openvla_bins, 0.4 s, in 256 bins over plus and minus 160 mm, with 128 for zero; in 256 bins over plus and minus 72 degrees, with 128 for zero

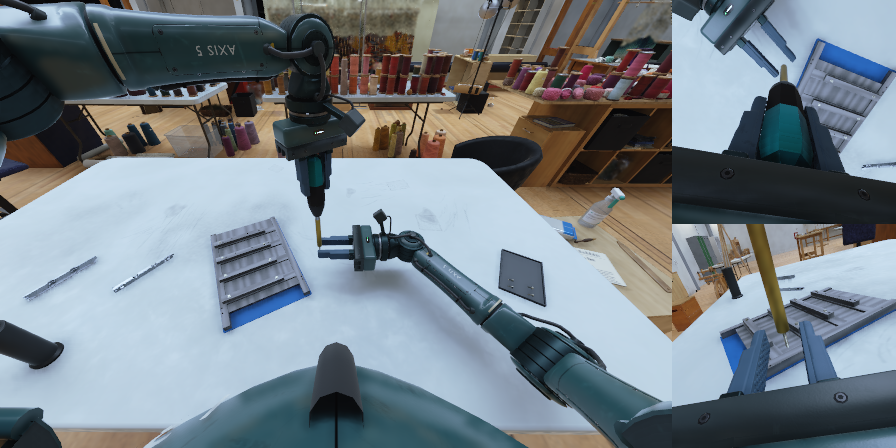R -31 57 545, -100 2 1, 0 -67 75, 30. L -40 -74 428, 0 75 67, -82 38 -42, 33. Base. Head 0 42. Camera 491, 0 -74 -67

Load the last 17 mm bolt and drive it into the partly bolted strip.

134 128 127 128 128 128 69 128 123 123 128 128 128 1 128 128 128 128 128
